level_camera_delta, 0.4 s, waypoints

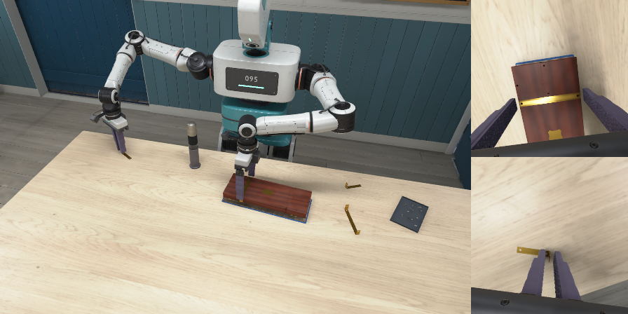R -498 914 1209, 0 100 0, -72 0 69, 16. L 43 881 945, 0 100 -1, 34 1 94, 125. Base. Camera 938, 0 62 78, 100 0 0

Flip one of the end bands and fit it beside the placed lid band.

R500500500500500500484
